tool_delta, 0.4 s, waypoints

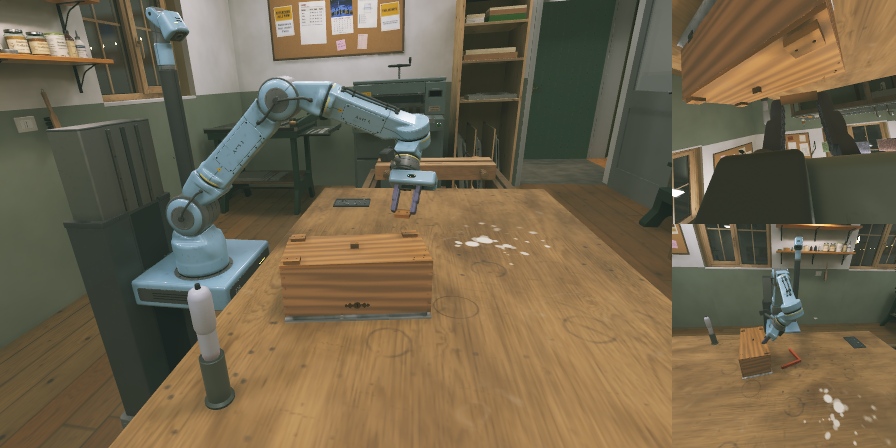R 127 275 821, -27 78 -57, 91 1 -42, 32. Base. Camera 479, -2 35 94, 100 5 0

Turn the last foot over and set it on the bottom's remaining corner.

R452543561470476471468 B500500500
